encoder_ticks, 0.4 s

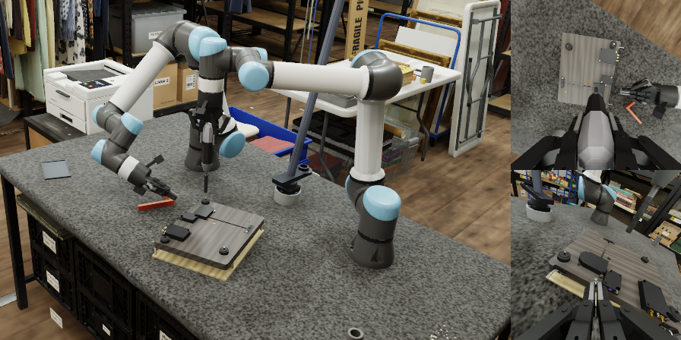R joints -5 21 113 81 42 8, 448 -140 109, -46 78 -41, 72 60 35, 2. L joints 39 8 80 88 91 68, 408 -22 357, 1 2 -100, 50 -87 -1, 32. Camera 1482 1122 1032, -67 -59 -44, -69 72 9
1991,2284,3338,2972,2527,2134,2,2486,2135,2964,3050,3085,2826,32

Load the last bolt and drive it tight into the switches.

2075,2334,3316,2902,2402,2289,0,2486,2135,2961,3047,3084,2826,22
